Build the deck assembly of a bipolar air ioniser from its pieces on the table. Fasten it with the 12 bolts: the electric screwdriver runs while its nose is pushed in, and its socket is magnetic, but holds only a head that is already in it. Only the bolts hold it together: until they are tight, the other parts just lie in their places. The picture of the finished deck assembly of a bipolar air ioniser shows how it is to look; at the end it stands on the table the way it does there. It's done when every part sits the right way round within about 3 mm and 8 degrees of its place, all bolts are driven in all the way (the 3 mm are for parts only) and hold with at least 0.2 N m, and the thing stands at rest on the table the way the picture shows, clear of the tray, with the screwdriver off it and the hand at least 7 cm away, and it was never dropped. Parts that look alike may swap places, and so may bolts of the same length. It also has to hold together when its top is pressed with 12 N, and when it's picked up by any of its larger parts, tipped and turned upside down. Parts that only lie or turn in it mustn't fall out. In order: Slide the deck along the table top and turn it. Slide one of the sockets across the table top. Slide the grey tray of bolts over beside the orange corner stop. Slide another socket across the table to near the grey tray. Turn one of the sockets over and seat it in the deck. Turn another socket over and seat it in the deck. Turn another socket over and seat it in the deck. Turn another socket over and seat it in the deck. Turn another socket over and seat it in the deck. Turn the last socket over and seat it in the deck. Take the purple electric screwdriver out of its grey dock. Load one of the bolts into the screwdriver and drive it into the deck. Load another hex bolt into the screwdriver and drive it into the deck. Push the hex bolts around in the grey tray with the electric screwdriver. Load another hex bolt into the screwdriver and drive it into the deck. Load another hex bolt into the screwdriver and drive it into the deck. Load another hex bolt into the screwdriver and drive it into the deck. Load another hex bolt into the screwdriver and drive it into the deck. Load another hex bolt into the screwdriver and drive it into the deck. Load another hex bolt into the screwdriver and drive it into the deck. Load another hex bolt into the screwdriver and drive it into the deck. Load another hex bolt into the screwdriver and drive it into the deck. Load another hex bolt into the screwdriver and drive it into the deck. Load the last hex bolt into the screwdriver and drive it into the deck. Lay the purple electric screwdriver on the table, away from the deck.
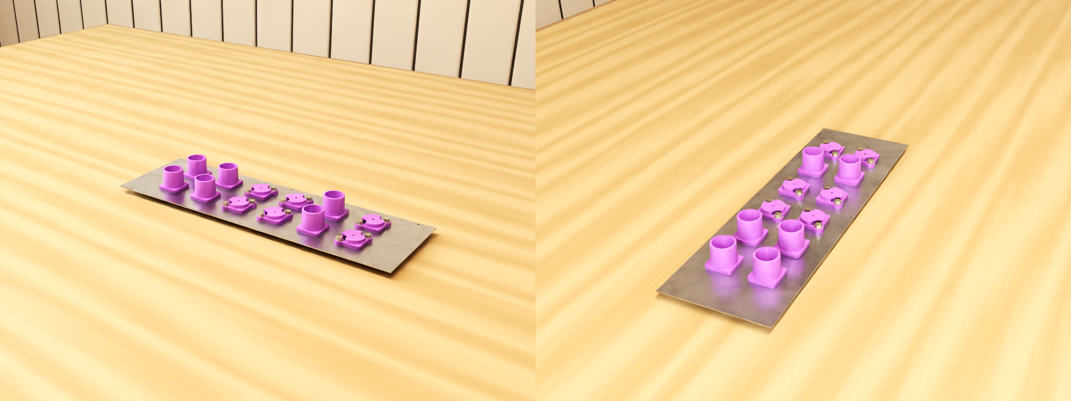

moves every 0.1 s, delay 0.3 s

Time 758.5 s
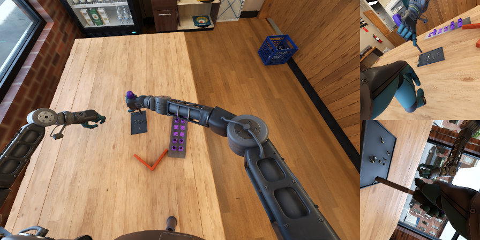C565 R435637349449530580416499446000t565596579i521530573m505527564r489531566e547585277 L389657316500600500421500439003t518466607i518440608m506457574r490460566e360601215 E507566

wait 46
R495499490
R488499478
R487502476
R491505482500500500500
R495504491
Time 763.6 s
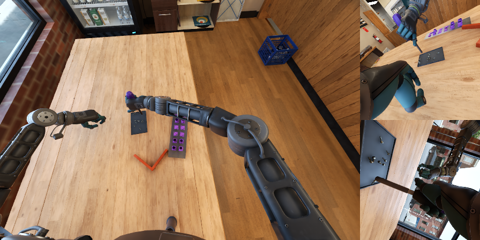C565 R433637346448530580416499446000t565596579i521530573m505527564r489531566e548588277 L389657316500600500421500439003t518466607i518440608m506457574r490460566e360601215 E507566

R498501497
hold
hold
hold
hold
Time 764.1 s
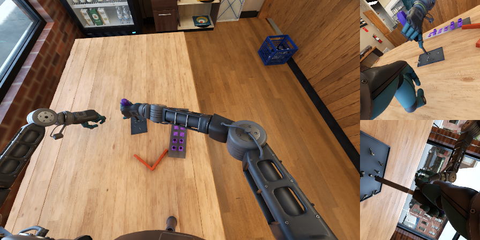C565 R429638339448529581416499446000t565596579i521530573m505527564r489531566e549592275 L389657316500600500421500439003t518466607i518440608m506457574r490460566e360601215 E507566

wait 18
R499501500
R498504500
R497506500
R498506500499500500500
R499504500
hold
hold
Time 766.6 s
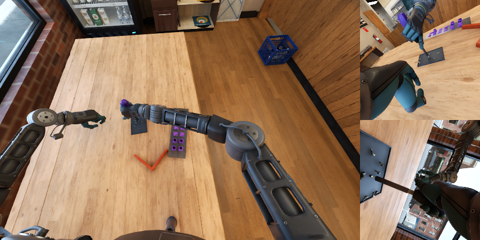C565 R428640339448529580416499446000t565596579i521530573m505527564r489531566e547593275 L389657316500600500421500439003t518466607i518440608m506457574r490460566e360601215 E507566

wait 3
R500500500
R500501500
R499502500
R499502500
hold
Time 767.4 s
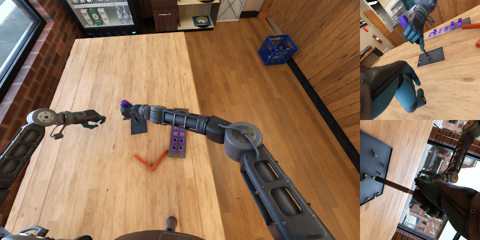C565 R428641339448529580416498446000t565596579i521530573m505527564r489531566e547594275 L389657316500600500421500439003t518466607i518440608m506457574r490460566e360601215 E507566

R500501500
hold
R500499500
hold
hold
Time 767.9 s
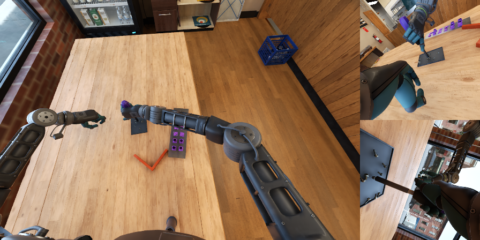C565 R428642339448530580416498446000t565596579i521529573m505527564r488531565e546594274 L389657316500600500421500439003t518466607i518440608m506457574r490460566e360601215 E507566

hold
hold
hold
hold
hold
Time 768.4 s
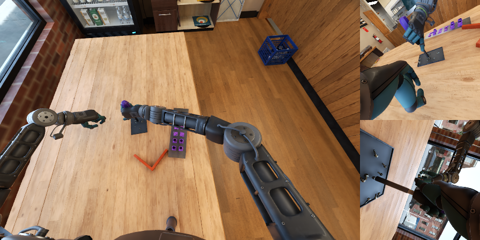C565 R428642339448529580416498446000t565596579i521529573m505527564r489531565e546594274 L389657316500600500421500439003t518466607i518440608m506457574r490460566e360601215 E507566

R502500505
R503500510
R504500513
R504500513
R505500513
R504500513
R504497511
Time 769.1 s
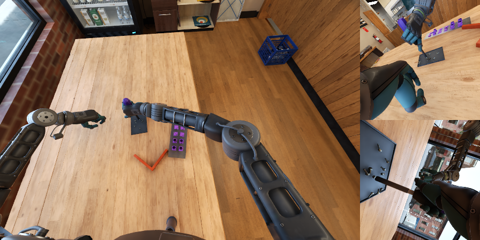C565 R430642344448530580416498446000t565596579i521529573m505527564r489531565e544590275 L389657316500600500421500439003t518466607i518440608m506457574r490460566e360601215 E507566

R503493508
R501488504
R500485501
R500489500500500500500
R500496500
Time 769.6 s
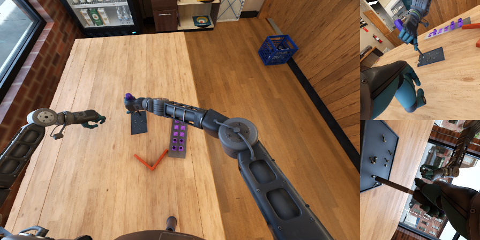C565 R431640349448529580416498446000t565596579i521529573m505527564r489531565e542586276 L389657316500600500421500439003t518466607i518440608m506457574r490460566e360601215 E507566

hold
hold
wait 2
R500499500
hold
hold
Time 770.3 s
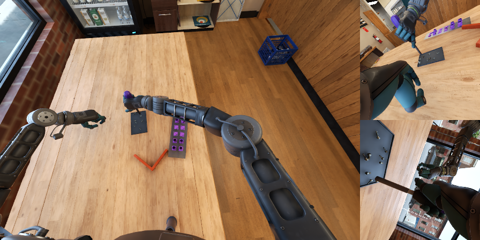C565 R431637349448529580416498446000t565596579i521529573m505527564r489531565e543585276 L389657316500600500421500439003t518466607i518440608m506457574r490460566e360601215 E507566

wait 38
R500499494500497500500
R501500485500492500500e508498502
R501500479500489499500
R501499477499488499500
R500500481499490500500
R501504488500493500500e503502500
R501505494
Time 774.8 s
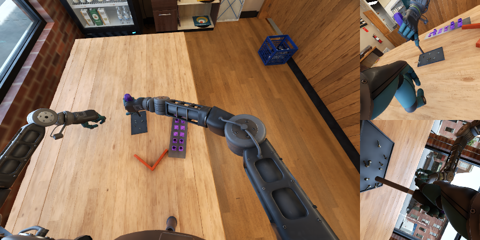C565 R431637340437529572424499435000t565596579i521529573m505527564r489531565e546583278 L389657316500600500421500439003t518466607i518440608m506457574r490460566e360601215 E507566

hold
hold
hold
hold
hold
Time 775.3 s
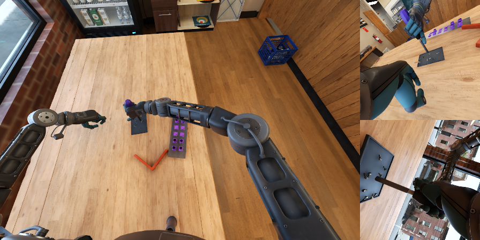C565 R431639337433528568428499430000t565596579i521529573m505527564r489531565e547584277 L389658316500600500421500439003t518466607i518440608m506457574r490460566e360601215 E507566

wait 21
R500500499
R500502498
R500504498
R500505498499499499500
R500505498
hold
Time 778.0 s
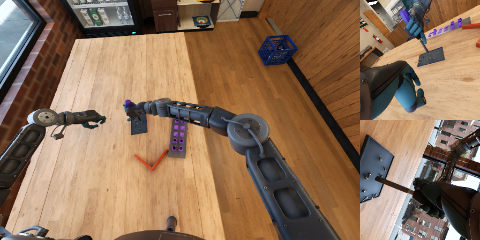C565 R431640337433529568429499430000t565596579i521529573m505527564r489531565e548585277 L389657316500600500421500439003t518466607i518440608m506457574r490460566e360601215 E507566

hold
hold
hold
hold
R500500500
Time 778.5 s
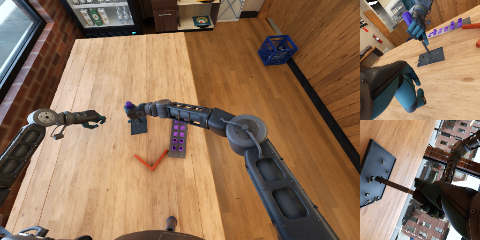C565 R431641336432529568429499429000t565596579i521529573m505527564r489531565e547585277 L389657316500600500421500439003t518466607i518440608m506457574r490460566e360601215 E507566

R501501500
R501501500
R501501501
R500502501
R500502500
hold
R500501500
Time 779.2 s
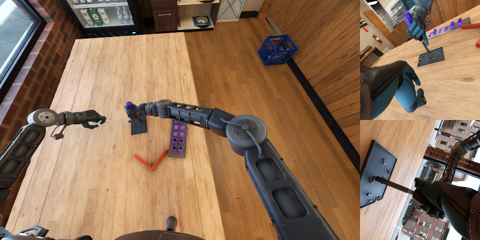C565 R432642336432529568429499429000t565596579i521529573m505527564r489531565e547586277 L389657316500600500421500439003t518466607i518440608m506457574r490460566e360601215 E507566

R500502500
R500502500
R500499500
hold
hold
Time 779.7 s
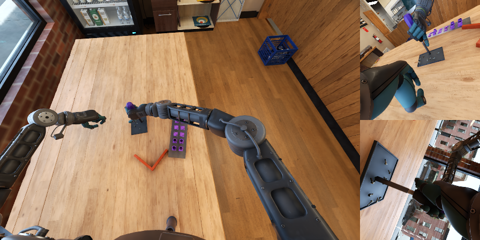C565 R432643336432529568429499429000t565596579i521529573m505527564r488531565e547586277 L389657316500600500421500439003t518466607i518440608m506457574r490460566e360601215 E507566

hold
hold
hold
hold
hold
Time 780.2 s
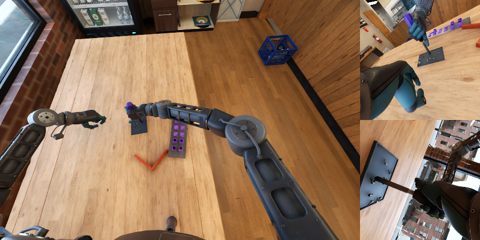C565 R432643336432529568429499429000t565596579i521529573m505527564r489531565e547586277 L389657316500600500421500439003t518466607i518440608m506457574r490460566e360601215 E507566

R496500497
R492500492
R489500488
R489500488
R489500488
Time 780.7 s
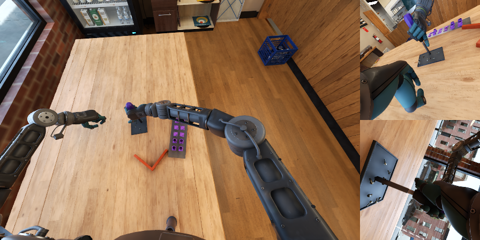C565 R430643334432529568429499429000t565596579i521529573m505527564r489531565e546586277 L389657316500600500421500439003t518466607i518440608m506457574r490460566e360601215 E507566

R489500488
R489498488
R490497489
R493490493
R497483498
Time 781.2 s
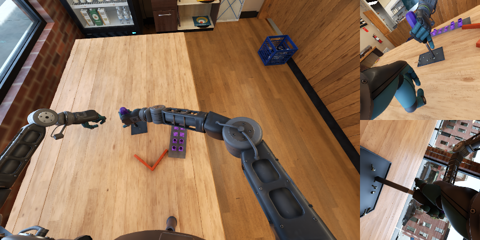C566 R423643328432530567430499429000t565596579i521529573m505527564r489531565e544587276 L388657316500600500421500439003t518466607i518440608m506457574r490460566e360601214 E507566

R500485501
hold
hold
hold
R500499500
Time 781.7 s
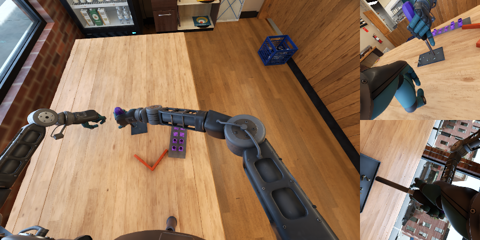C566 R422637326432529567430499429000t565596579i521529573m505527564r489531565e545584277 L388657316500600500421500439003t518466607i518440608m506457574r490460566e360601214 E507566

hold
R500499500
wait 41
Re499497501
Re496491501
Re493486502
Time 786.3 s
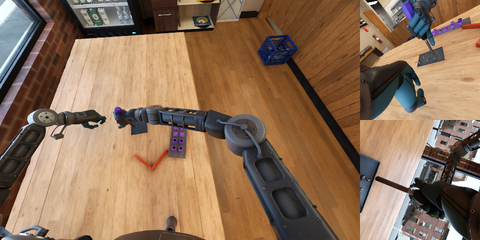C565 R422638326432529568429499429000t565596579i521529573m505527564r489531565e545585277 L389657316500600500421500439003t518466607i518440608m506457574r490460566e360601215 E507566

Re492484502
Re491483502
Re490482501
Re488482500
Re486481499
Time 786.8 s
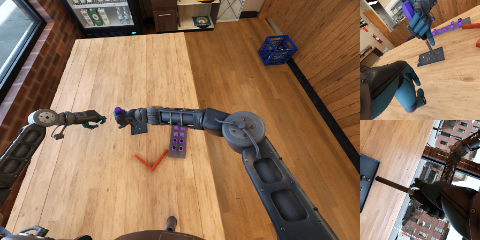C565 R422638326432529568429499429000t565596579i521529573m505527564r489531565e542579278 L389658316500600500421500439003t518466607i518440608m506457574r490460566e360601215 E507566

Re484480498 Le500502500
R500496501500502500500e489483499
R502488504500504499500
R504483509500508499500
R506489515500513500500
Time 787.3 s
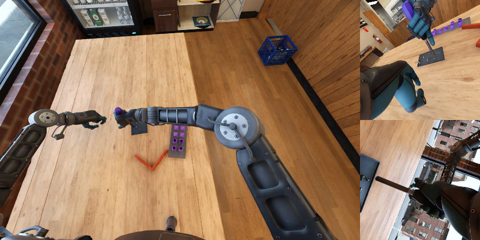C566 R422637322433529568429499430000t565596579i521529573m505527564r489531565e536569273 L388658312500600500421500439003t518466607i518440608m506457574r490460566e361601210 E507566

R507497517499516500500
R508501516499515500500
R507501515500514500500
R506501518500516500500
R507501520500517499500
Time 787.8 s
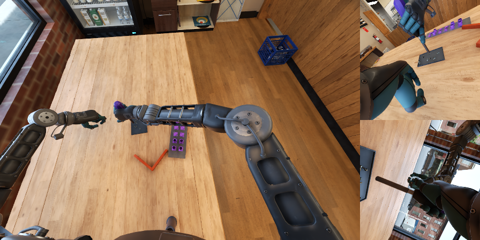C565 R426634335452529583413498450000t565596579i521529573m505527564r489531565e544575278 L389658316500600500421500439003t518466607i518440608m506457574r490460566e360601215 E507566

R508501522500517499500
R507501522500518500500
R506501522500518500500e480499494
R506501521500518500500 Le500500500
R507501521500518500500e486511495
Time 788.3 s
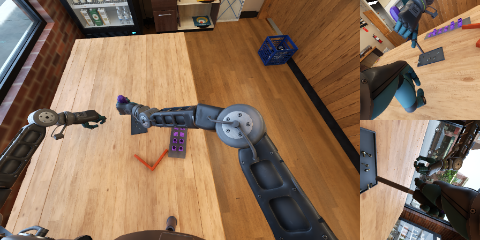C565 R431634345477529593403498476000t565596579i521529573m505527564r489531565e534569277 L389658316500600500421500439003t518466607i518440608m506457574r490460566e360601215 E507566

R506503520500516499500e492522496
R505507514499511499500e496525496
R502513506499506500500
R501509501e499514497
hold
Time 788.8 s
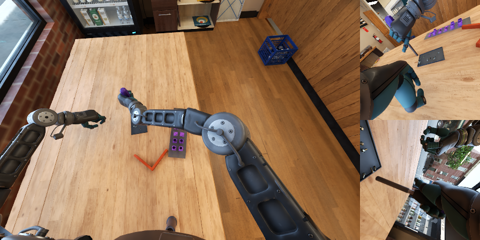C565 R435636355504529596400499505000t565596579i521529572m505527564r489531565e529577274 L389657316500600500421500439003t518466607i518440608m506457574r490460566e360601215 E507566

hold
hold
hold
hold
hold
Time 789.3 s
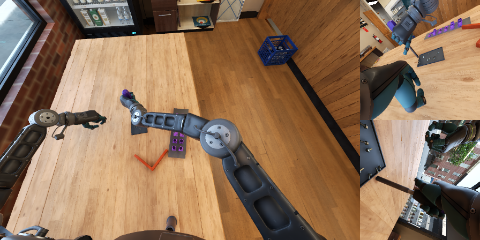C566 R435639351506529596400499506000t565596579i521529572m505527564r489531565e528581269 L389658312500600500421500439003t518466607i518440608m506457574r490460566e361601211 E507566

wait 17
R500501500
R500504500e502507500
R499506500
R500505500
R500502500500499500500e502506500
R500501500
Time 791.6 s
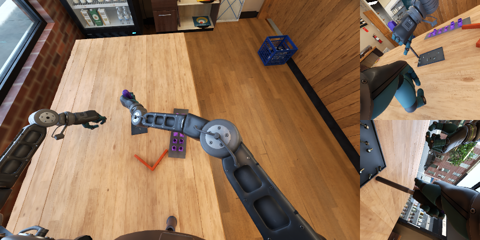C566 R435640351506529596400499506000t565596579i521529572m505527564r489531565e528583269 L389658312500600500421500439003t518466607i518440608m506457574r490460566e361601210 E507566

R500500500
hold
hold
R500500500
R500501500
